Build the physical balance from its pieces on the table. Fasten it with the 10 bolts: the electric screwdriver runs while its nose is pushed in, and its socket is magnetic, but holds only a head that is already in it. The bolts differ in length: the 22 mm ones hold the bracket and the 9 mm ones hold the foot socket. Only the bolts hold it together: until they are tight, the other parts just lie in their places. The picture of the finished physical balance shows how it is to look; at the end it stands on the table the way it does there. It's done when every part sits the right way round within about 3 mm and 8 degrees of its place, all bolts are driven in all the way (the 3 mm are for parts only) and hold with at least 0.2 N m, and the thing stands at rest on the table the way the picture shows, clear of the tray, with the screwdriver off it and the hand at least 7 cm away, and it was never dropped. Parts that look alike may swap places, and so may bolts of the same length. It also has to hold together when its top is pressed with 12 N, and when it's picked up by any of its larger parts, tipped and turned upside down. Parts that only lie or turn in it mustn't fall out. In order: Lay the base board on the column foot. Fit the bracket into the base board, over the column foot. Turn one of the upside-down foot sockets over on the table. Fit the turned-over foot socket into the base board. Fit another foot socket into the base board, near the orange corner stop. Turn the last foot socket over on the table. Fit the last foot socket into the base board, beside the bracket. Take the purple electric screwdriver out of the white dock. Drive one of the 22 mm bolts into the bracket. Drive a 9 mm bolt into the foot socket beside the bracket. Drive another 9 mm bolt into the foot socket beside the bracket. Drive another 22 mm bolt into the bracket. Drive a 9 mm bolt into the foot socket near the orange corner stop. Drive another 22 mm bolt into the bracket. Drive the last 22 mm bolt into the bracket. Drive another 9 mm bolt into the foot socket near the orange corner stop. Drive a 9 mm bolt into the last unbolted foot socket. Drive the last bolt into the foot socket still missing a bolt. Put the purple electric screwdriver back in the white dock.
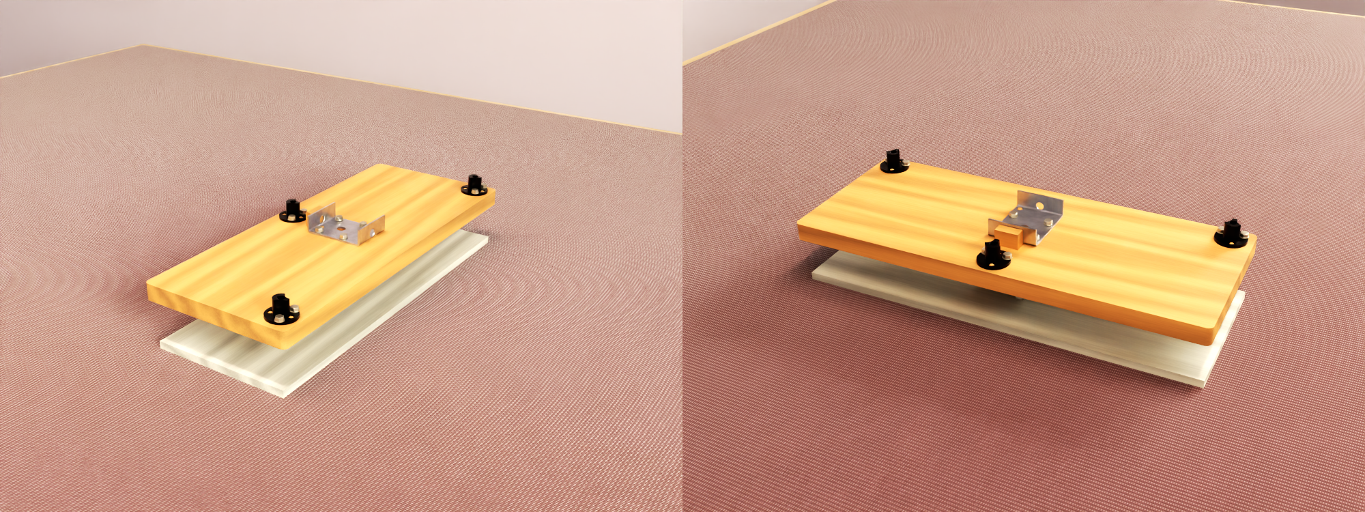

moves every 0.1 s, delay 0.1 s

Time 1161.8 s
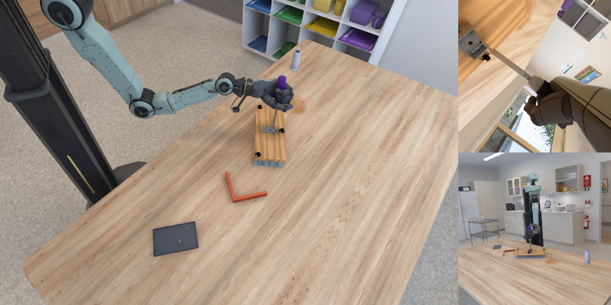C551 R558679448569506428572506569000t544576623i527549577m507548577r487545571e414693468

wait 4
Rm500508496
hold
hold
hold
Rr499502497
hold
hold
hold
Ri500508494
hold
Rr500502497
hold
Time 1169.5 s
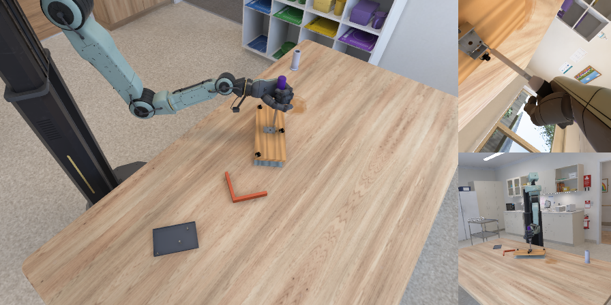C551 R558679448569506428572506569000t544576623i527549577m507548577r487545571e414693468

hold
R500502500
R500506500e500507500
R499507500
hold
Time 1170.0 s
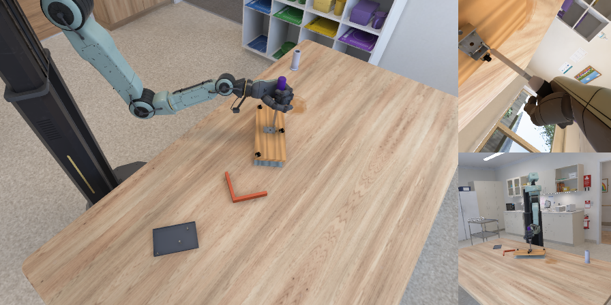C551 R558681448569506428572506569000t544576623i527549577m507548577r487545571e414695468

R500499500
hold
hold
hold
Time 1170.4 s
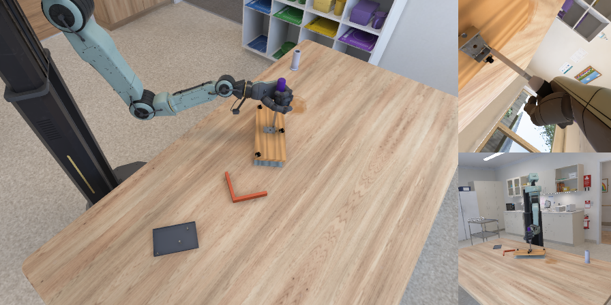C551 R558681448569506428572506569000t544576623i527549577m507548577r487545571e414695468

Rm500507495
hold
hold
hold
Rr499502497
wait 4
Rr500502497
hold
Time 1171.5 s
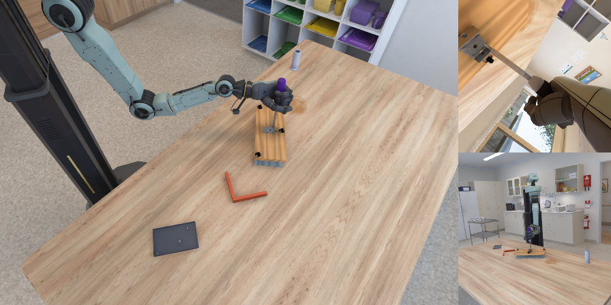C551 R558681448569506428572506569000t544576623i527549577m507548577r486545571e414695468

hold
hold
hold
Rr500502497
Rm501508496
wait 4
Rm500508495
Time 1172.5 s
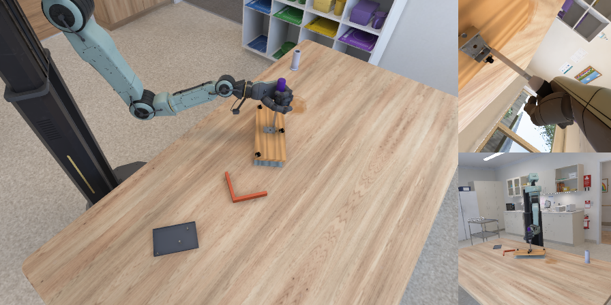C551 R558681448569506428572506569000t544576623i527549577m508548577r487545571e414695468

hold
Rm499508495
Rr500502498
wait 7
R499500500
R499503500
R499507501
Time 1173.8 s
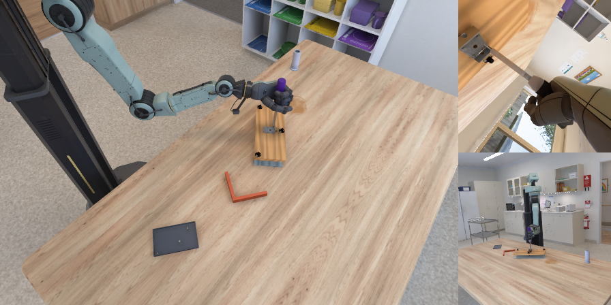C551 R558681448569506428572505569000t544576623i527549577m507548577r487545571e413695468

R499507501
R499505500r500501497
hold
R499502500500500501500
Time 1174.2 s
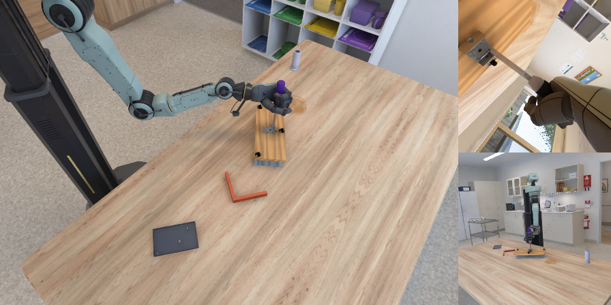C551 R557684448569506428572505569000t544576623i527549577m507548577r487545571e413695468

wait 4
Rr500502498
hold
R501501501
R503500501
